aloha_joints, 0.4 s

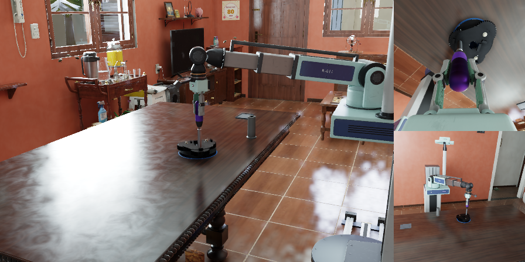R joints -27 98 116 117 1 -98 156, 663 313 200, 0 0 -100, 78 -63 0, 33. Torso joints 605. Base. Camera -27 1755 578, 42 -86 -28, -90 -43 -2
[-0.468, 1.705, 0.116, 0.117, 0.009, -1.706, 2.715, 0.34, 0.605, 0.000, 0.000, 0.000]

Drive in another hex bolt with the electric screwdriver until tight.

[-0.469, 1.699, 0.116, 0.117, 0.013, -1.704, 2.716, 0.00, 0.605, 0.000, 0.000, 0.000]
